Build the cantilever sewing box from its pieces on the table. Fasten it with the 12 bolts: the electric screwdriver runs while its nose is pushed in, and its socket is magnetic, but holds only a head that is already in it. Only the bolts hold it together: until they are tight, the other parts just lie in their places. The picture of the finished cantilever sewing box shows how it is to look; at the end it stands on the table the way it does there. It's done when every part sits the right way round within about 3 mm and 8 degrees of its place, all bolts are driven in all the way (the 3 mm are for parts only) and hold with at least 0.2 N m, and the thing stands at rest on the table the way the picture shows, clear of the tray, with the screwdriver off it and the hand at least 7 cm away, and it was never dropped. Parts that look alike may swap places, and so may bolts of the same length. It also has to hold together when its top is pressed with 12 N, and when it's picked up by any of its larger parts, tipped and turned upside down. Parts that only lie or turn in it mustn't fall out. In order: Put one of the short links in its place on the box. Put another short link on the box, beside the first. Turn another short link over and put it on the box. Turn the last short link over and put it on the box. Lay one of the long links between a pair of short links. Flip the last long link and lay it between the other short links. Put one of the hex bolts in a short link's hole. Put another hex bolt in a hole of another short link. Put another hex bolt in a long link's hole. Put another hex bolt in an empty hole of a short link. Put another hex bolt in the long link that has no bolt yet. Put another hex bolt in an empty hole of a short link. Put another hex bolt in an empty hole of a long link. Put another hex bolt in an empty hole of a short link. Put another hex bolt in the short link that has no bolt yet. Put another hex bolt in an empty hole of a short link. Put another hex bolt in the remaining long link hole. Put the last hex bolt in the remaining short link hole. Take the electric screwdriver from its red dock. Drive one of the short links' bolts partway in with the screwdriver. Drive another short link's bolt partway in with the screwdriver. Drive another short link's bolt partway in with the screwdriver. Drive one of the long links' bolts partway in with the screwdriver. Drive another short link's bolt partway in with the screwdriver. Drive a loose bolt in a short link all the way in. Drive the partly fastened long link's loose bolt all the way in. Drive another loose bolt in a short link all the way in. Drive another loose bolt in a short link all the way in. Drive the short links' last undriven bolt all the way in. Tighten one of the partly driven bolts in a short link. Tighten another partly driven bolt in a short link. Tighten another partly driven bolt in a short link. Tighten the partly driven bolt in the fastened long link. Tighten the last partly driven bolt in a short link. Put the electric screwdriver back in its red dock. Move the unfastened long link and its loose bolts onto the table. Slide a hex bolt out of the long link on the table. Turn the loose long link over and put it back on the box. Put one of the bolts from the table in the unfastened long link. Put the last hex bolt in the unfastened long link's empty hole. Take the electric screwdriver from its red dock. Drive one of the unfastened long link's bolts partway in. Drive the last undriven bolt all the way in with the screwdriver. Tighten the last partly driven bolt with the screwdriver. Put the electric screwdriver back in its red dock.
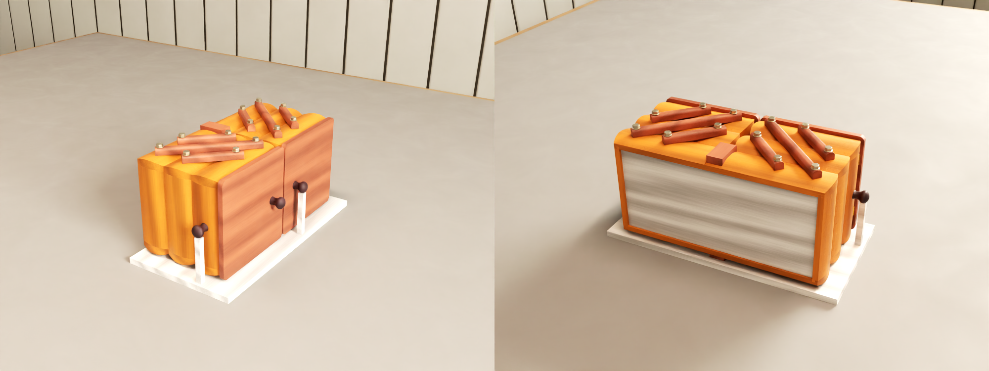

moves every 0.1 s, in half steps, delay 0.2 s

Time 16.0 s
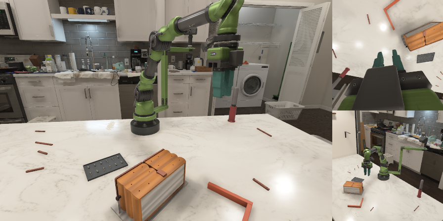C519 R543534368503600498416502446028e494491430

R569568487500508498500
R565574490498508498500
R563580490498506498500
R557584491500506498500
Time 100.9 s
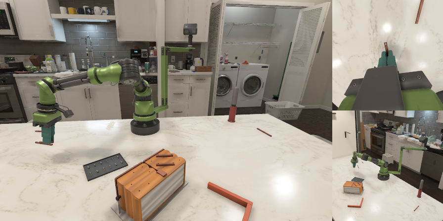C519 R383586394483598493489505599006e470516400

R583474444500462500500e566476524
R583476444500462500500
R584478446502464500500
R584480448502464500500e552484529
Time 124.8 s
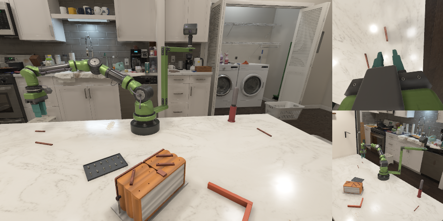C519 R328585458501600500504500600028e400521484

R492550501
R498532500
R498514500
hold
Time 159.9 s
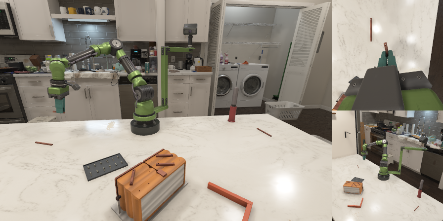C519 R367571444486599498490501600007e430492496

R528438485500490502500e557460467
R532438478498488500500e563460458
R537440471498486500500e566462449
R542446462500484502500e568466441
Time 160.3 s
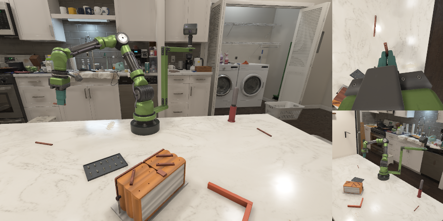C519 R372558441484599497484501599007e443483488

R543454455500482502500e566472431
R543466449502482500500e563480423
R540478444502482500500e554488421
R536490442502482500500e548494420
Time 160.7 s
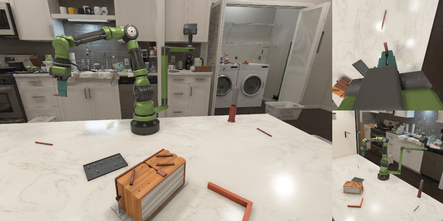C519 R380548434483598494473501596007e454478478

R532500443502484498500e542502421
R527508446502484498500e533506425
R522514453502486498500e524510432
R517516458500488498500e518512442
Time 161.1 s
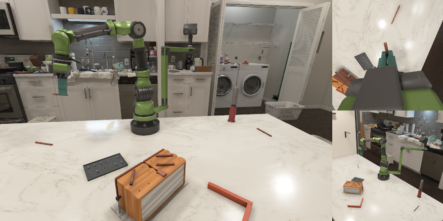C519 R388545421485599494460500592007e465476460

R512518465500490498500e512512453
R508516476500492498500
R505510485500496498500e504506479
hold
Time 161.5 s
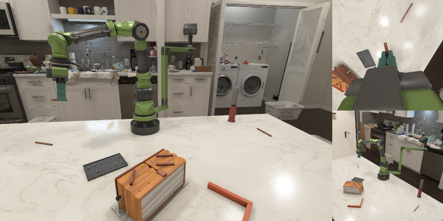C519 R392549412487599494452499588007e469479447

hold
hold
hold
hold
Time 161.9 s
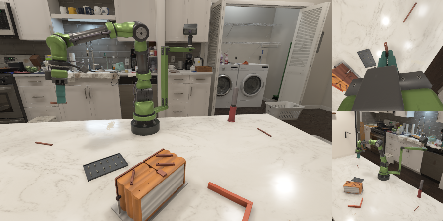C519 R392550410488599493450500587007e470479444

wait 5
R500498500
R500494500
R501486496500496500500
R514480487502488500500
R530478474502480498500
R551482456502474498500
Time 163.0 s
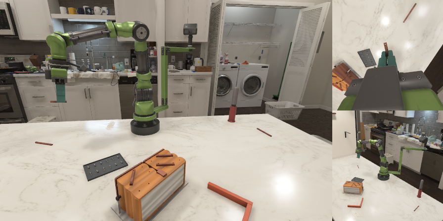C519 R392548410488599493449500586007e470479445

R569488443503472495500
R576494437503472495500
R578498437502474498500e522502498
R581502434502476498500
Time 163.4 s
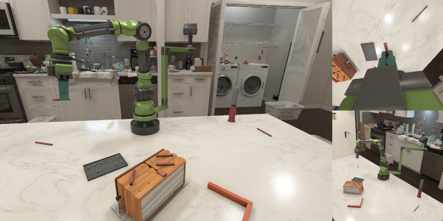C519 R403544401491599493435500576007e472478449

R583506434502476498500
R582510436502476498500
R582514438502476498500
R582516438502476498500
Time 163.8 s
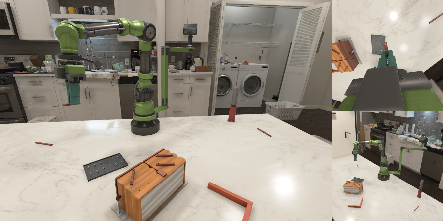C519 R421545387494600493421499562007e477479447

R582516440504476497500
R583516444502478498500
R582518446502478498500e533520471
R584522446502478500500
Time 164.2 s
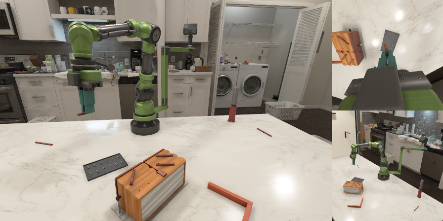C519 R439548373497600495411499546007e482482441

R583524444502478500500
R583526444502478498500
R582532446502476498500
R582536448502476500500
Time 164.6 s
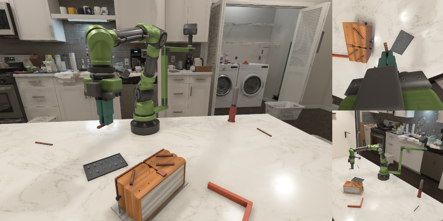C519 R457553361498600496405499531007e489487434

R580540451502476500500
R576548451502476500500
R567556457502476500500
R551562468502478500500e524542465
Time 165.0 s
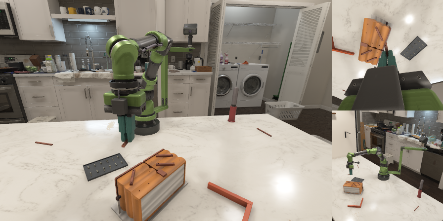C519 R475560350499600498401499513007e495494426

R536558477502482500500
R520546488500488500500
R506534497500494500500
R500526500
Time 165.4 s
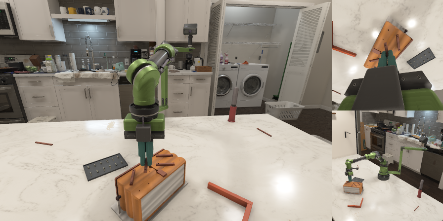C519 R487573342499600501400499497007e500503418

R498518498
hold
hold
hold
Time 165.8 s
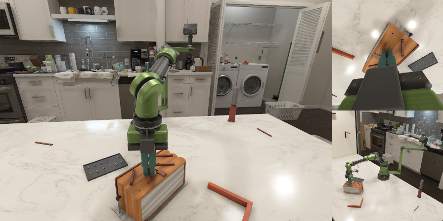C519 R488580342499600501400499494007e500505416

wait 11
R500502500
R500504502
R500506502
R500504500
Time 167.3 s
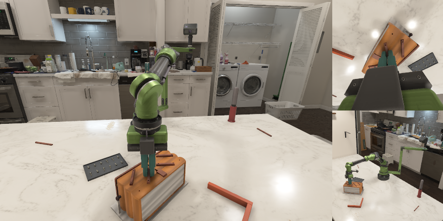C519 R488580342499600501400499494007e500505416

R500504500
R500504500
hold
hold
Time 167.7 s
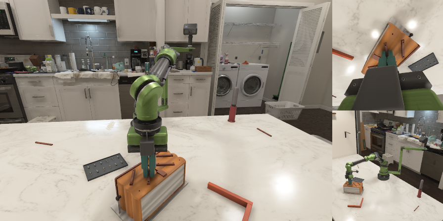C519 R488581342499600501400499494007e501505416

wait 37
R500502500500500500514
R500502500500500500506
hold
hold
hold
hold
hold
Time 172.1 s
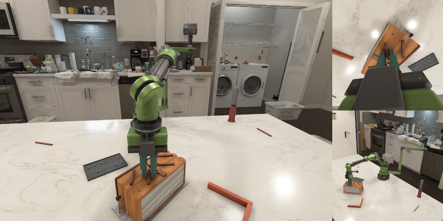C519 R488581342499600501400499494013e501505416

R500492500
R500480500
R489472504500504500500
R469472510500510500515
R444476516500522500500
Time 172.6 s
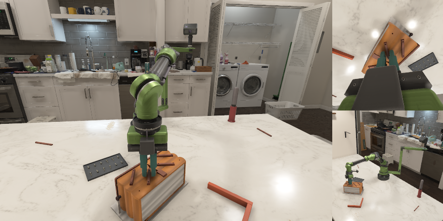C519 R488579342499600501400499494013e500505417

R419484523500534500500
R404490530500546500500
R401496535500554500500e482490501
R403500536500558500500
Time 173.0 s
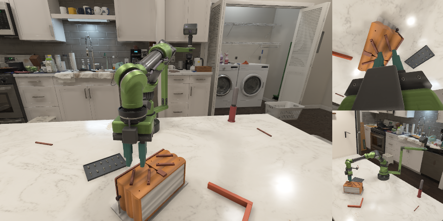C519 R476574345499600501401499510028e497500419

R407502538502558500500
R414502538500558500500
R416502540500558502500
R416504540498558502500e488506488
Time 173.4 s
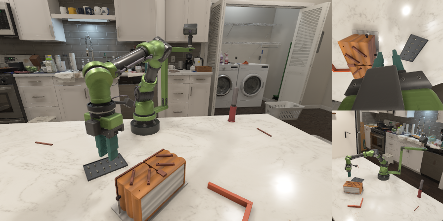C519 R455574353500600501414500551028e492498419

R412508539498558502500
R412508541497558505500
R411508547495558505500
R411508549495556507500
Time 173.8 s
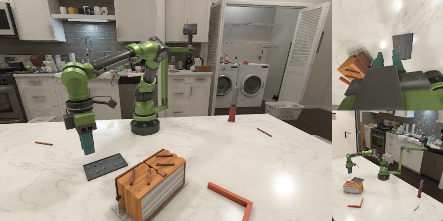C519 R436575362499600500444499583028e489499416

R409508549496554509500e485518476
R412510553496550511500
R415510556498544513500
R416512560499538514500
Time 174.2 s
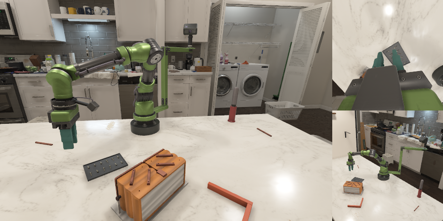C519 R414577374493600498489501599028e484503412

R416516560499534514500
R418518562501526514500e467522478
R418516564501518514500
R420518564501510514500
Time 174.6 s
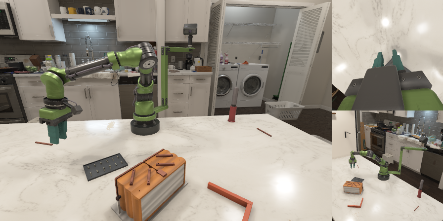C519 R398579385484599500514503599028e479505408

R422520563501502514500
R427522564501500514500e454508494
R429526568501500514500
R432530570501500514500
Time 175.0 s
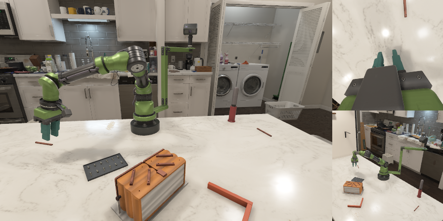C519 R380584399474597502523504597028e470508406

R434534571500500512500
R443540564500500510500e442512503
R453546553499500508500e448532491
R468544536e462542483
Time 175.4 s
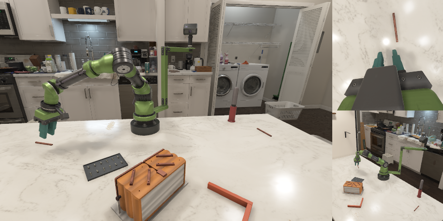C519 R364590415465594502523506597028e457509406

R481536520e478542480
R491522506500500502500
R498508500
R502502500
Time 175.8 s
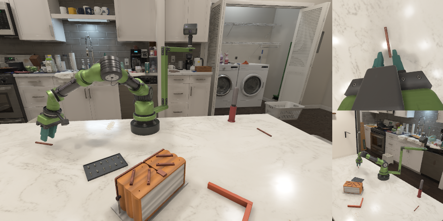C519 R357599423462592502522507597028e448517403

hold
hold
hold
hold
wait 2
